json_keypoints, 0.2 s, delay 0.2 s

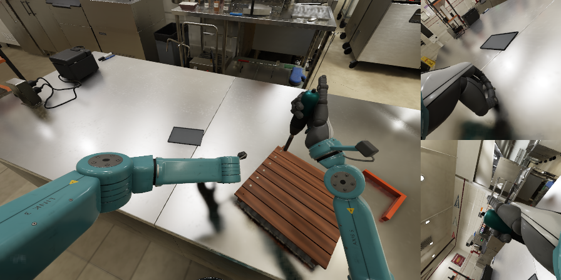R 513 -182 349, 46 80 39, 86 -50 1, 0, tips 66 96 78, 20 29 79, 5 25 65. L 507 11 -6, 14 -10 -98, -57 -82 1, 0, tips 18 -41 104, 20 -54 106, 6 -45 63. Base. Head 0 48. Camera 151 0 590, 67 0 -74, 0 -100 0
{"right": {"points": [457.8, -277.7, 302.0, 504.4, -177.1, 348.9, 521.7, -187.1, 349.1], "thumb": [66.4, 96.1, 77.9], "index": [20.3, 29.4, 79.0], "middle": [5.0, 25.4, 65.0]}, "left": {"points": [490.7, 23.2, 111.9, 501.6, 2.5, -6.2, 512.9, 19.0, -6.4], "thumb": [18.2, -40.6, 104.4], "index": [19.5, -53.7, 106.1], "middle": [6.4, -44.9, 62.7]}, "base": [0.0, 0.0, 0.000], "head": [-0.001, 0.839]}

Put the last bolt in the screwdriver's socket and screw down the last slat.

{"right": {"points": [458.1, -277.8, 302.9, 504.8, -177.0, 349.2, 522.1, -187.0, 349.4], "thumb": [64.6, 96.0, 79.5], "index": [20.9, 29.0, 68.7], "middle": [5.5, 29.1, 60.1]}, "left": {"points": [491.1, 23.3, 109.0, 501.5, 2.5, -9.2, 512.9, 18.9, -9.4], "thumb": [19.1, -45.7, 102.0], "index": [20.1, -49.3, 104.3], "middle": [6.4, -44.3, 62.9]}, "base": [0.1, 0.2, 0.000]}
